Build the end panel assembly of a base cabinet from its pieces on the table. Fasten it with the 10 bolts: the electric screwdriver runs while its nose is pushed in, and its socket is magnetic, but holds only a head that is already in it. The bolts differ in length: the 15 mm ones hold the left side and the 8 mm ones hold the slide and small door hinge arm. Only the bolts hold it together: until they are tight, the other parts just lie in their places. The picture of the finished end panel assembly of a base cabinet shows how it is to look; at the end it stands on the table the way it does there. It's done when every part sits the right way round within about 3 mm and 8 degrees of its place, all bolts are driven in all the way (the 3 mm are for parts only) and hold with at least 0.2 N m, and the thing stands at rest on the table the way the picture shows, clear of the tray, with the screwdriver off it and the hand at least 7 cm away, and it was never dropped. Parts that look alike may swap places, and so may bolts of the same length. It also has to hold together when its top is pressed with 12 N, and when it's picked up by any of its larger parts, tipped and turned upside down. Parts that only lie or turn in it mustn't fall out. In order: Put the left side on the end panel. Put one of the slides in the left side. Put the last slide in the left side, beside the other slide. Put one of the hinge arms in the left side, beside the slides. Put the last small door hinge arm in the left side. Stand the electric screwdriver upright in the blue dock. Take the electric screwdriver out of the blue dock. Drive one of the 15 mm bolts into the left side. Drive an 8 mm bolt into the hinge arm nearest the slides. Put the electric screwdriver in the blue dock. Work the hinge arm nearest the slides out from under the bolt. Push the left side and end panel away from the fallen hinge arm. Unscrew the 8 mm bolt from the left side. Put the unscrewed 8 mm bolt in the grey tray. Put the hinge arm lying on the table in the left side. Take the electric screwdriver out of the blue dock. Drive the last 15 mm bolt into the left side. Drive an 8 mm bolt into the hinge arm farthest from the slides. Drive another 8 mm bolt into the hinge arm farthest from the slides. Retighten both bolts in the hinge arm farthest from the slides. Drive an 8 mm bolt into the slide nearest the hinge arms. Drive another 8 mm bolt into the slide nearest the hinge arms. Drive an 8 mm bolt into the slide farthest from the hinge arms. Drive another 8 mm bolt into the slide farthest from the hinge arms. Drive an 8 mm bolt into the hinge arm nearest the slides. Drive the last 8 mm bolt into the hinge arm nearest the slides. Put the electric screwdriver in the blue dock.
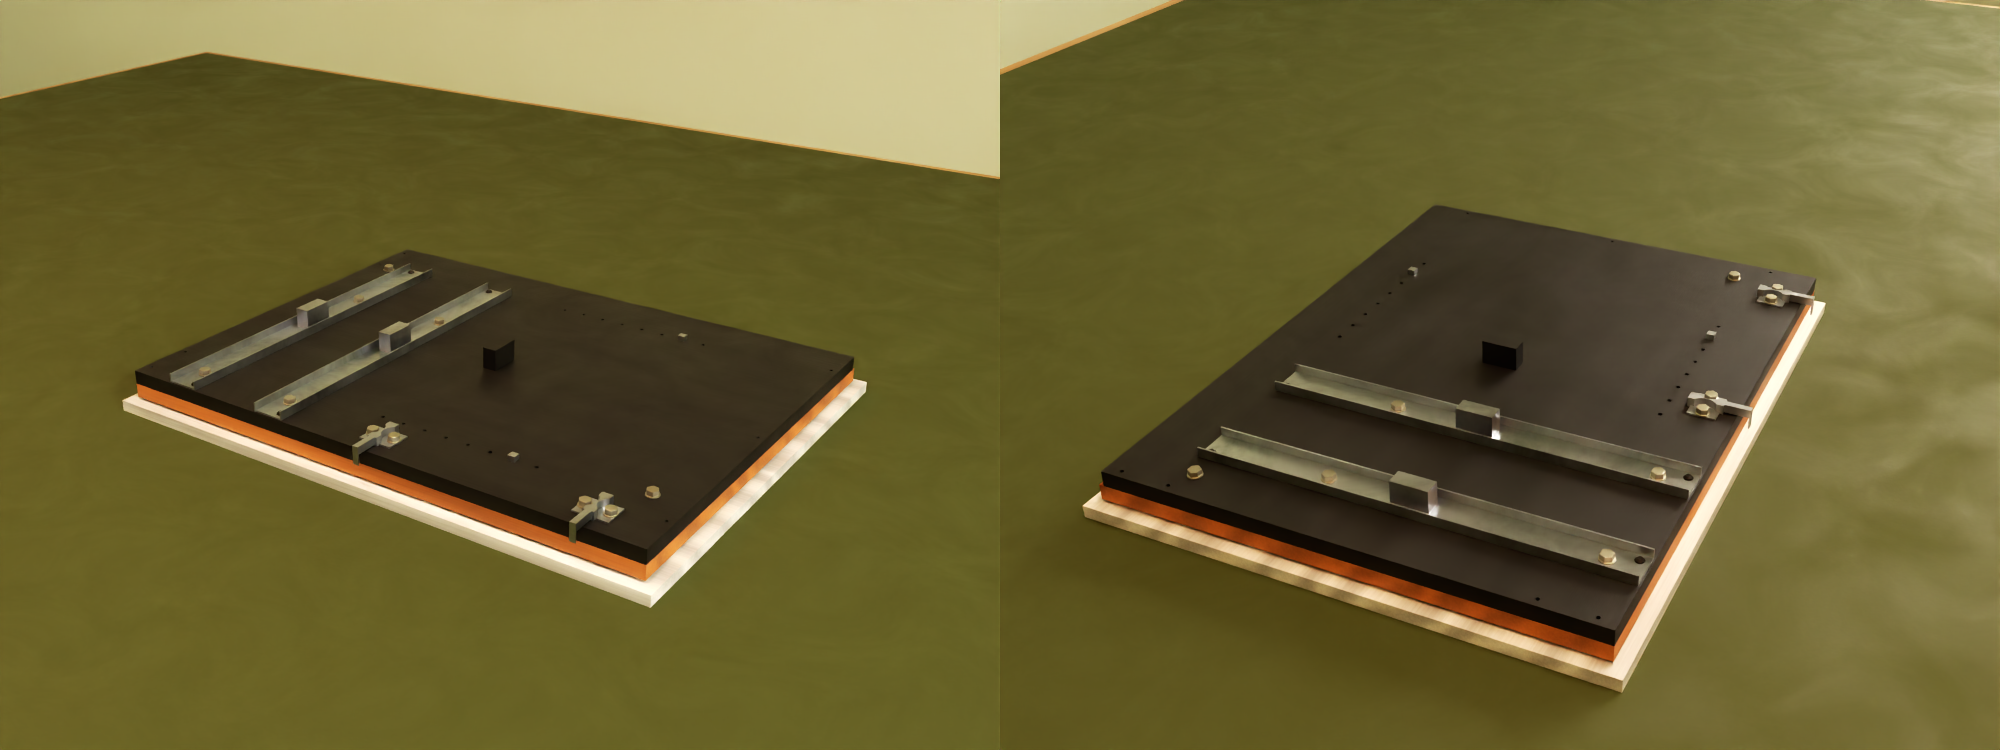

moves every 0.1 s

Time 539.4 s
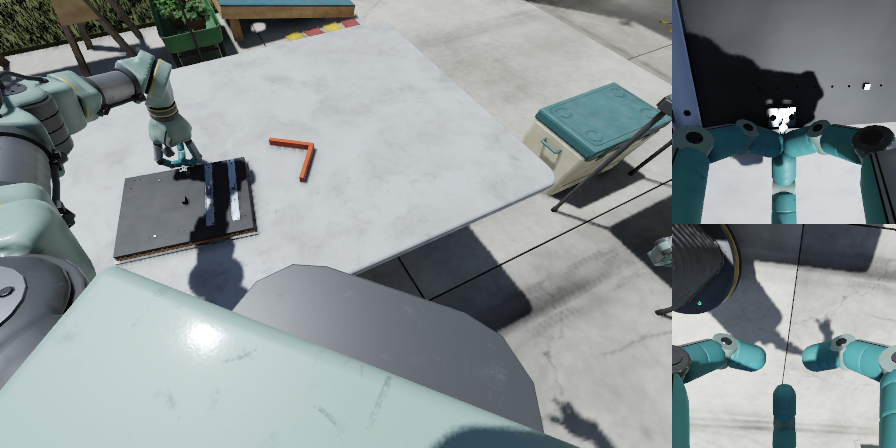C559 R610586289500600499600500501030t500477633i520512633m480512632e642540227 L397647388487599490431483430000t500507632i507495632m493496631e395564328 E520559

L500505498
L500503499501500500500
hold
L500499499i496503496
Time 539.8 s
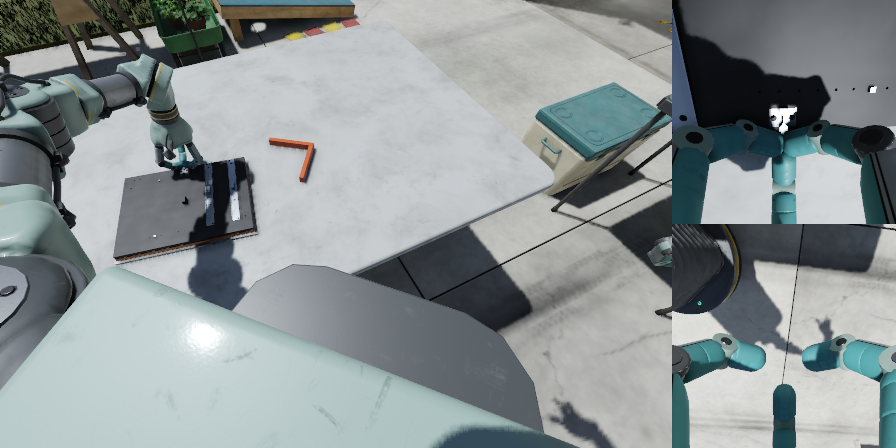C559 R610586289500600499600500501030t500477633i520512633m480512632e642540227 L397648388487599491430484430000t500507632i507495632m493496631e395565328 E520559

hold
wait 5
Li497502498
Lt500499500i499501500m501500500
Lt500501500i501499500m499499500
